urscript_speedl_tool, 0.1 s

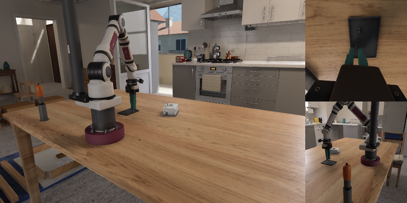R -129 341 1201, 0 100 0, -71 0 71, 10. Camera 372, -1 25 97, 100 3 0

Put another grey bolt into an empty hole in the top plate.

speedl(in_tool([0.010, 0.002, 0.031, 0.00, 0.00, 0.00]), a=5)
rq_move(222)
